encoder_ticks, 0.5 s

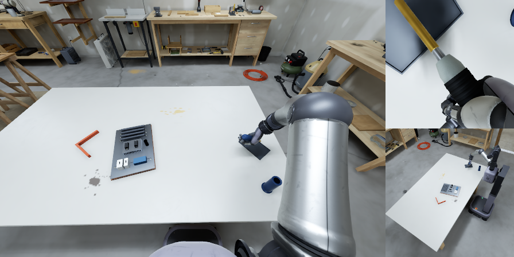R joints 122 15 -20 78 -136 64 -77, 536 -253 866, 55 64 -54, -70 1 -71, 0, tips 14 54 99, 18 60 105, 4 32 102, -10 44 100. Torso joints 739. Base. Head 0 50. Camera 129 -2 1408, 65 0 -76, 0 -100 0
3433,2214,1819,2939,496,2774,1169,0,14,54,99,18,60,105,4,32,102,-10,44,100,739,0,0,2048,2047,2612

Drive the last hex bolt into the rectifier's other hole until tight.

3446,2143,1826,2999,423,2698,990,0,15,66,92,17,53,103,4,28,100,-10,44,101,738,0,0,2048,2048,2612
